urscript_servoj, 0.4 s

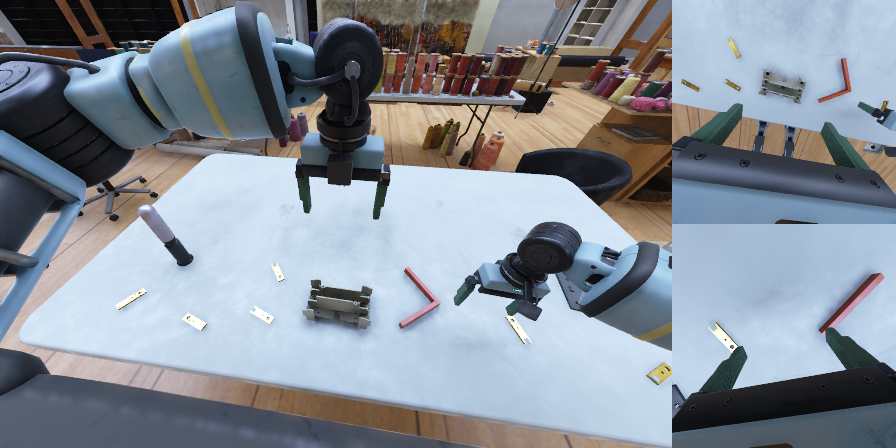R joints 83 58 -72 106 76 -86 49, 459 -304 91, -2 6 -100, 5 100 6, 110. L joints 128 18 -87 92 -75 97 -105, 471 39 340, 0 0 -100, 0 -100 0, 110. Torso joints 440. Base. Head 7 45. Camera 176 11 595, 70 9 -70, 13 -99 0
servoj([1.4431, 1.0101, -1.2521, 1.8579, 1.3286, -1.4965, 0.8560]) # right
rq_move(0) # right
servoj([2.2365, 0.3111, -1.5179, 1.6049, -1.3095, 1.6946, -1.8242]) # left
rq_move(0) # left
set_torso([0.440])
set_base([0.000, 0.000, 0.0000])
set_head([0.1294, 0.7806])

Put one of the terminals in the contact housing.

servoj([1.4967, 0.9507, -1.3137, 1.8434, 1.2800, -1.5160, 0.8648]) # right
servoj([2.2350, 0.3110, -1.5187, 1.6049, -1.3100, 1.6936, -1.8245]) # left
